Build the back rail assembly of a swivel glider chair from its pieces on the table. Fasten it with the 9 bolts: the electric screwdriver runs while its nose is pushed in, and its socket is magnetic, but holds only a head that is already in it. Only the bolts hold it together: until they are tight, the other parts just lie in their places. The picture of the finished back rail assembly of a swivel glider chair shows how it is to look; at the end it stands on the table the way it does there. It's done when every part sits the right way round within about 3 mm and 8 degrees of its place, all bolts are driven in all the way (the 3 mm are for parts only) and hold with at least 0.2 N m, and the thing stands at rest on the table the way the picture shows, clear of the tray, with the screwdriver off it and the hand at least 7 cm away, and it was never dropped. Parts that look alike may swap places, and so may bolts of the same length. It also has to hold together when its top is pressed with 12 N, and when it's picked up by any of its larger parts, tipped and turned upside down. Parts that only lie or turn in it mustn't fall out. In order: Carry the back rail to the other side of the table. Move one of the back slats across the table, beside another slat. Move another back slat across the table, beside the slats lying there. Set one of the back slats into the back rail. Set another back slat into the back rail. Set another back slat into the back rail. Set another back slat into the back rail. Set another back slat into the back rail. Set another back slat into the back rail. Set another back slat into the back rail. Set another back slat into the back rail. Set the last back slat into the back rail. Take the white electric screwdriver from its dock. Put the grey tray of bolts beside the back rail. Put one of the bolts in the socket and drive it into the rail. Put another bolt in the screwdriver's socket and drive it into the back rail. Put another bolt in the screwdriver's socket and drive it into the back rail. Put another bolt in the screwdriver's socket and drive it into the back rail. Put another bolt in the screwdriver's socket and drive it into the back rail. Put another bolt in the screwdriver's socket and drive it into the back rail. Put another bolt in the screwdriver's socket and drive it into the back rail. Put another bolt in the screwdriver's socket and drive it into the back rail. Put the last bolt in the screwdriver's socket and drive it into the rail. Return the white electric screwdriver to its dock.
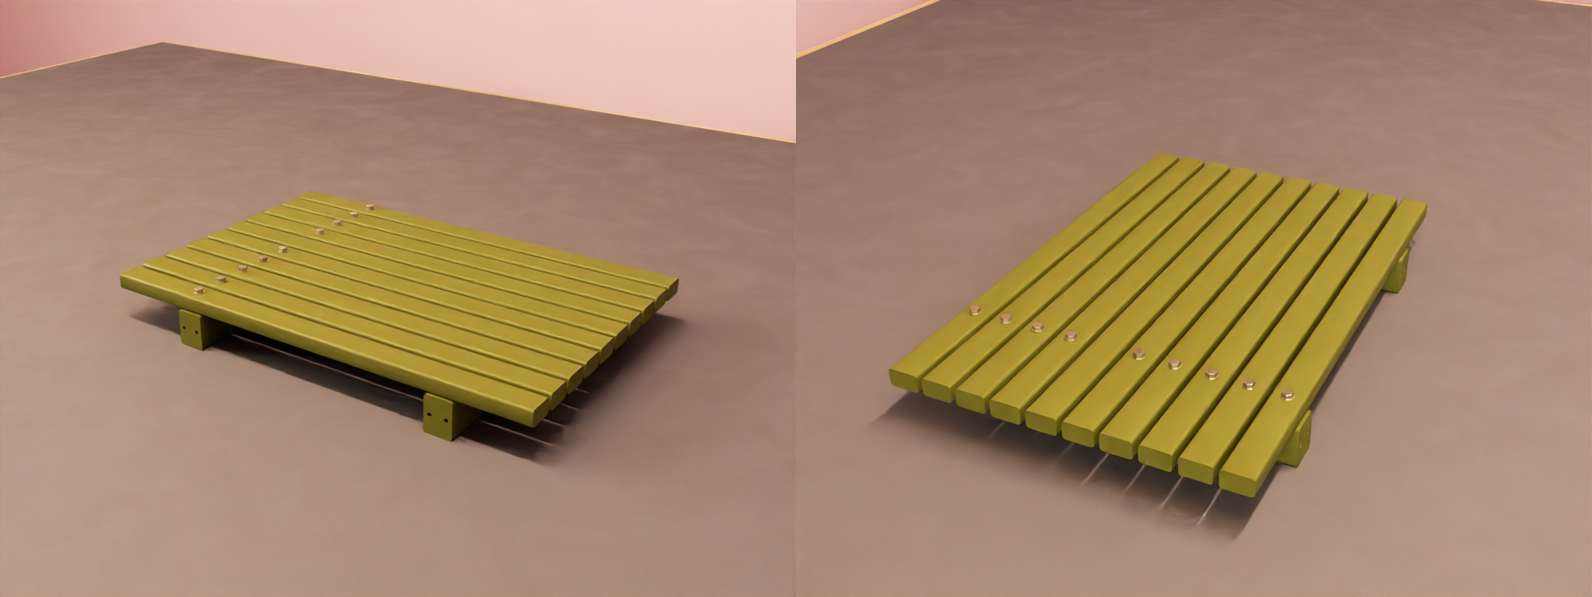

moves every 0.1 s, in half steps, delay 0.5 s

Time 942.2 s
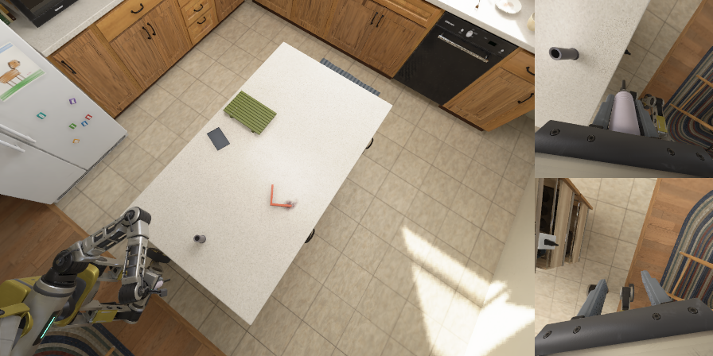C573 R359802128517598499491500400060e305747071 L385777215500600500467500406034e365744281

R492500480500506500500 L509498480500506500500 B500500549
R490500476500506500500 L513498476500506500500 B500500539
R492500472501508499500 L517498472500508500500 B500500527
R492500466501510499500 L520498466500510500500 B500500515
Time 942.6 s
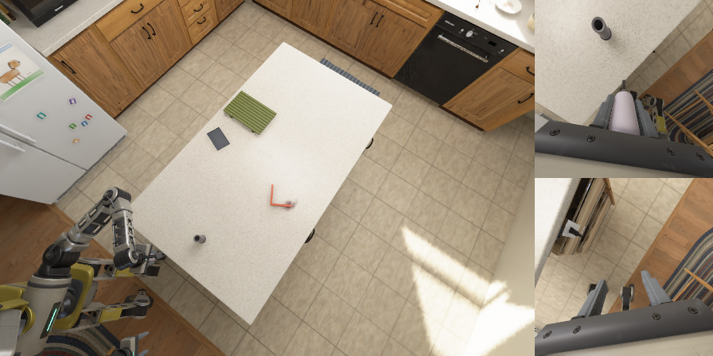C573 R371802151517599503515500401060e333747083 L375777242500600499491499400034e340744301

R489500463500510500500 L522498465501510499500
R489500466500510500500 L519498468501508499500e526490478
R492500477500506500500e483498483 L513498476500506500500
R496498487 L507498487499504499500
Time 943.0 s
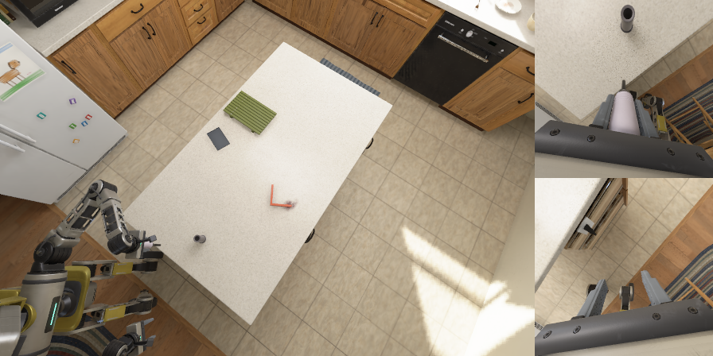C573 R375802162516599504527500404060e346747090 L368777253500600500503500400034e326744307

hold
R499500499500502500500
L500498500
R500500500
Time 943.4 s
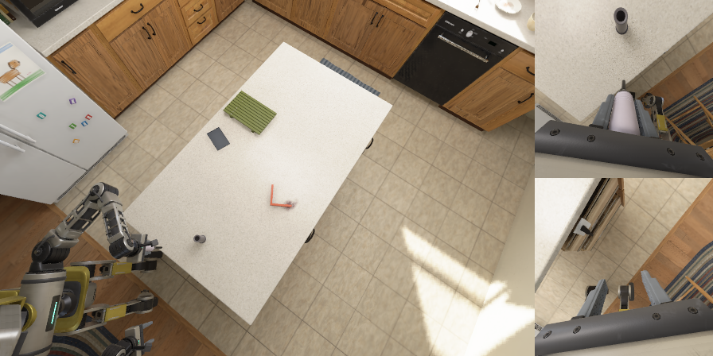C573 R374803157517598504521500402060e343748085 L371777248500600500498500400034e331743303

hold
hold
R500500500
hold
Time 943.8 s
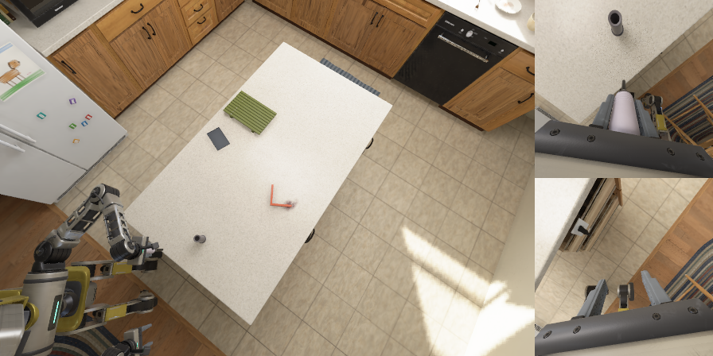C573 R373802156517598504521500402060e343748085 L372777247501600500497500400034e331743303

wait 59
L506498503500502500500
L527494513500508500500
L548490523500514500500e504482493
L566490533500518500500
L577492539501520499500
L581498541501522499500
L581500538501522499500
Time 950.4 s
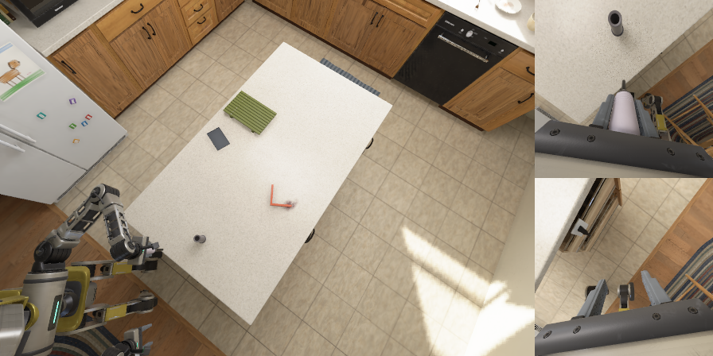C573 R373802156517598504520500402060e343748085 L372777247501600500496500400034e331743303

L573504535501520499500
L563506531500518497500e522496473
L553508526499516499500
L544508522500512500500
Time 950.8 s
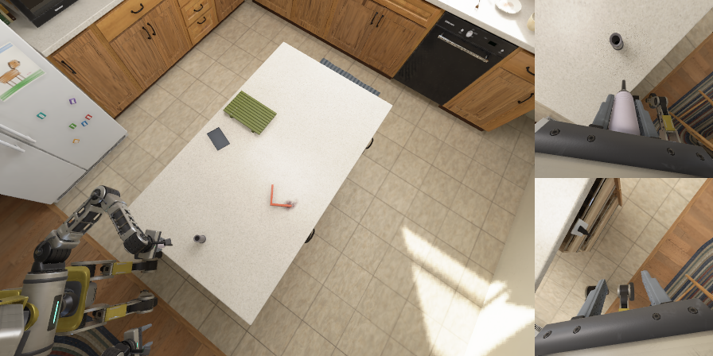C573 R373802156517598504520500402060e343747085 L386775254500600499483500401034e334741300

L531506515501508499500
L520504509501506499500
L510500504
hold
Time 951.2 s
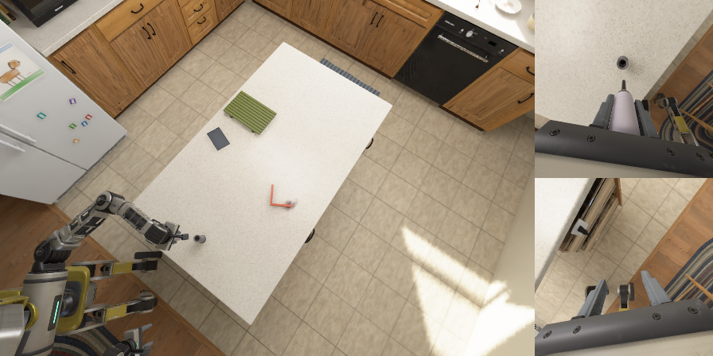C573 R373802156517598504520500402060e343748085 L402777262501600499468499405034e340741294

L500498500
hold
hold
hold
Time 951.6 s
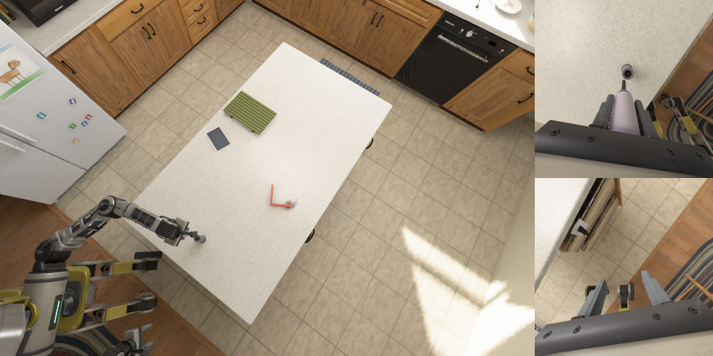C573 R373802156517598504520500402060e343748085 L409778266501600499461500408034e343741289

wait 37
L500500497
L509516489
L516534479500502500500
L514548478
L510552482
L504556487e501520501
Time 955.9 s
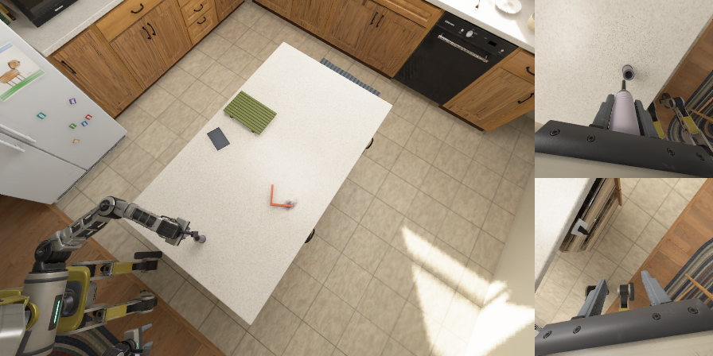C573 R373802156517598504520500402060e343748085 L410778266501600499461500408034e343741289

L502558493
L499558499
L499556501
L499546501
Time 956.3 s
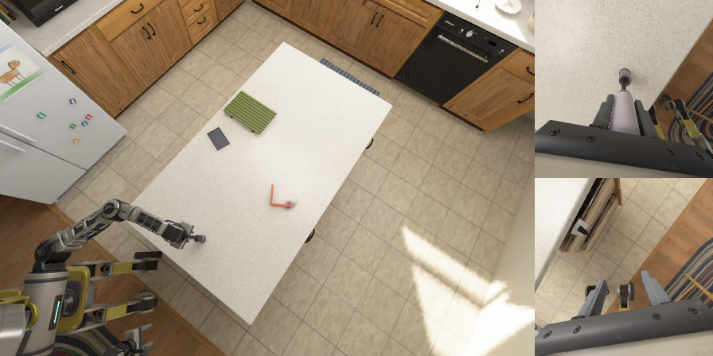C573 R373802156517598504520500402060e343748085 L413788261501600499461500408034e346746287

L499536501
L499518501
L499504501
hold
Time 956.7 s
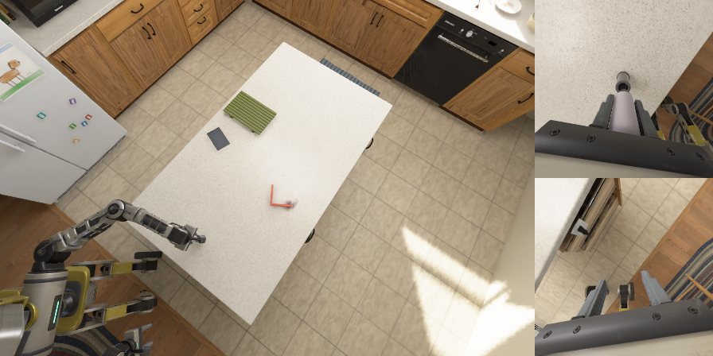C573 R373802156517598504520500402060e343748085 L413800260501600499461500408034e346750287

hold
hold
L500500500
L501504501
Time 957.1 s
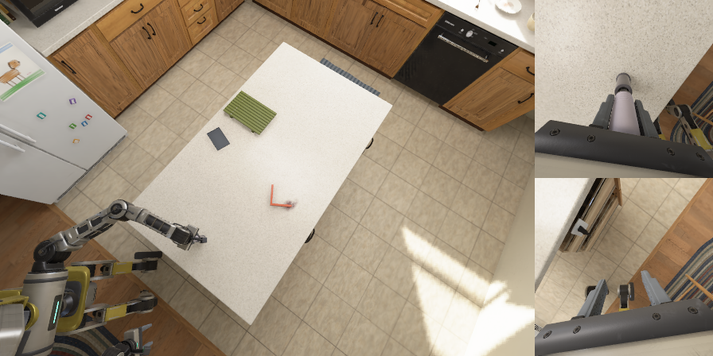C573 R373802156517598504520500402060e343748085 L412807261501600499461500408034e345754288

L501506501
L499506501
L499508501
L499508501
L499508499
L499508499
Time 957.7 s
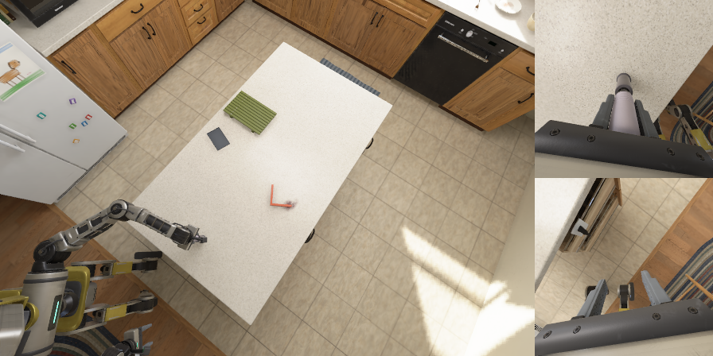C573 R373802156517598504520500402060e343748085 L413808261501600499461500408034e345754288

L500508500
L499506501
L499504501
L500498500500500500500
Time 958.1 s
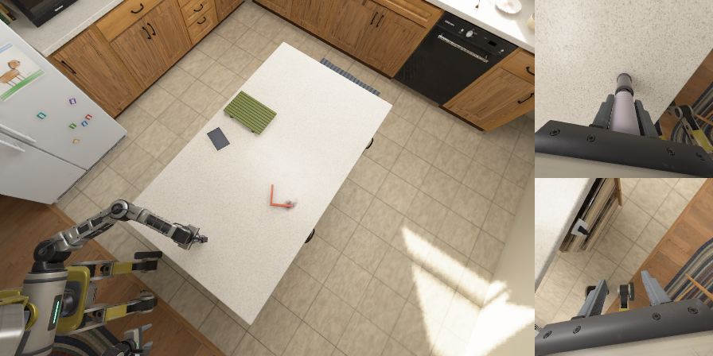C573 R373802156517598504520500402060e343748085 L412810261501600499461500408034e345755288

hold
L499498501
hold
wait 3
L499500501501500501536
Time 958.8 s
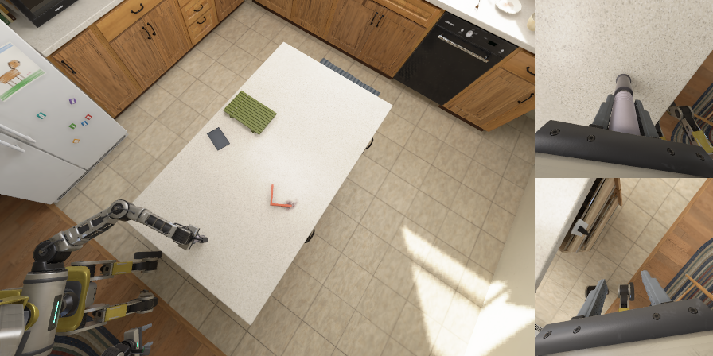C573 R373802156517598504520500402060e343748085 L413811261501600499461500408034e345756289

hold
hold
hold
hold
hold
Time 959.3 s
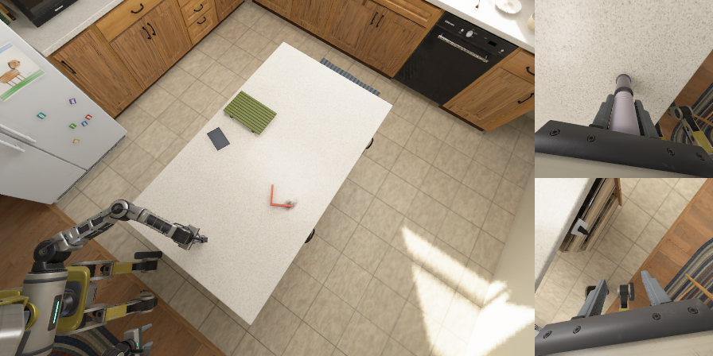C573 R373802156517598504520500402060e343748085 L412811261501600499461500408048e345756289

L500486500
L499456499
L500432497
L500422500500500503500
L501424501
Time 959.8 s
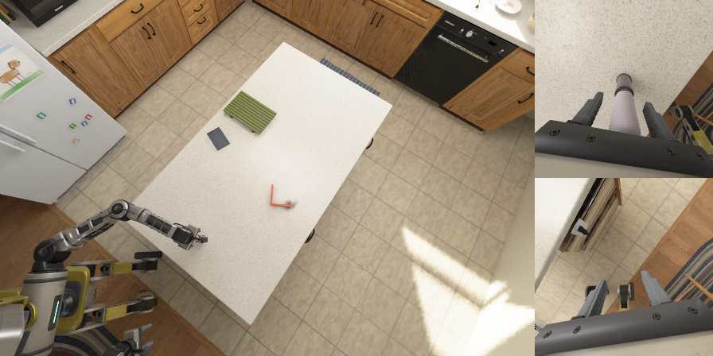C573 R373802156517598504520500402060e343748085 L412811261501600499461500408070e345756289

L500434500501500501500
L499448499
L501462499
L503476497
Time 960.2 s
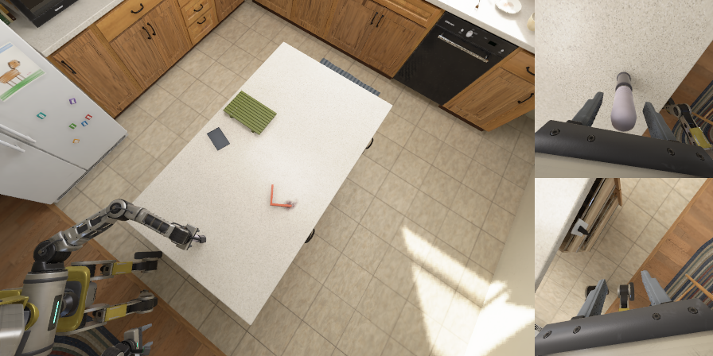C573 R373802156517598504520500402060e343748085 L412800261501600499461500408070e345750288

hold
L500498500
hold
L500500500
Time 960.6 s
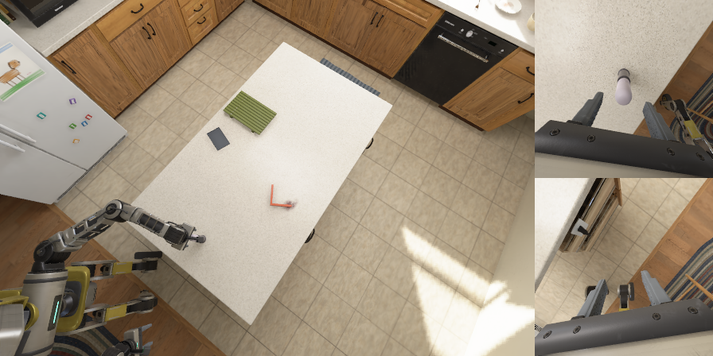C573 R373802156517598504520500402060e343748085 L412787261500600500461500408070e346745286

hold
hold
hold
hold
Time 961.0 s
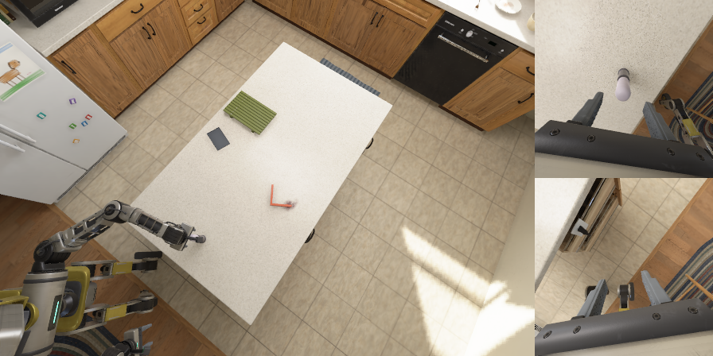C573 R373802156517598504520500402060e343748085 L412785261499600500461500408070e347745285

hold
hold
hold
hold
